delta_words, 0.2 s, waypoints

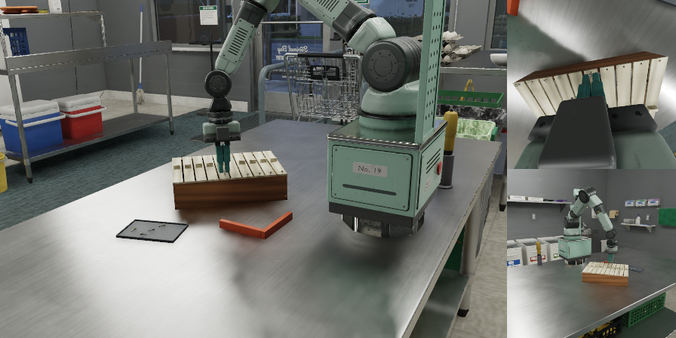R -91 412 1269, 3 99 -13, -99 1 -16, 6. Camera 513, -1 31 95, 100 3 0

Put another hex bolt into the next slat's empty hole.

R down 2 away 1 close 6
